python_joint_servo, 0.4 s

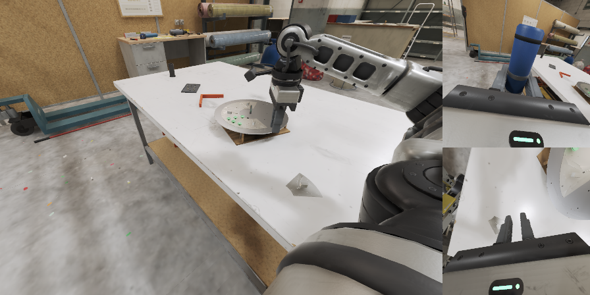R joints 72 91 -57 109 -85 105 -26, 336 -449 139, 0 0 -100, 71 -70 0, 18. L joints 117 76 -119 133 -5 -36 -80, 507 212 267, 94 -34 0, -34 -94 1, 34. Torso joints 272. Base. Head -40 38. Camera 106 -55 398, 60 -51 -62, -64 -77 0
right.servo_j([1.265, 1.581, -0.988, 1.899, -1.481, 1.831, -0.459])
right.gripper.move(0.018)
left.servo_j([2.046, 1.331, -2.071, 2.328, -0.088, -0.626, -1.396])
left.gripper.move(0.034)
torso.move(0.272)
base.move(0.000, 0.000, 0.000)
head.move(-0.699, 0.665)

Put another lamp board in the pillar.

right.servo_j([1.264, 1.579, -0.988, 1.897, -1.483, 1.831, -0.460])
left.servo_j([2.046, 1.332, -2.071, 2.324, -0.086, -0.621, -1.397])
left.gripper.move(0.000)
base.move(-0.096, 0.000, -0.003)
